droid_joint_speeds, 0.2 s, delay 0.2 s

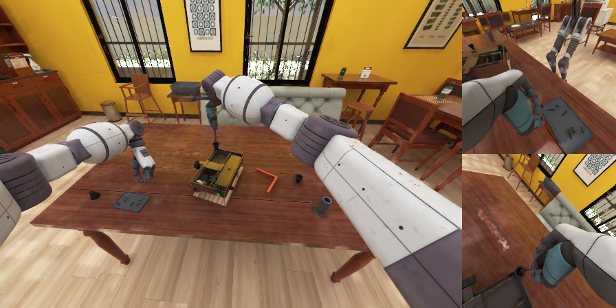R joints 109 6 -73 54 53 -72 31, 974 91 275, -3 -11 -99, 96 26 -5, 23, tips 21 31 152, 34 74 154, 9 73 154. L joints 102 41 -90 48 112 -105 -97, 731 441 89, -34 28 -90, 41 90 13, 0, tips 25 -49 133, 28 -65 135, 9 -55 79. Torso joints 453. Base. Head 0 38. Camera 217 0 663, 79 0 -62, 0 -100 0

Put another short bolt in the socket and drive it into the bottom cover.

[-0.03, 0.16, 0.06, 0.45, -0.01, 0.12, -0.11, 0.94, 0.000, 0.000, 0.000, 0.000, 0.000, 0.000, 0.000, 0.000, 0.000, -0.01, -0.01, 0.10, -0.09, 0.13, 0.08, 0.64, 1.00, 0.000, 0.000, 0.000, 0.000, 0.000, 0.000, 0.000, 0.000, 0.000, 0.000, 0.000, 0.000, 0.00, 0.00, 0.00]
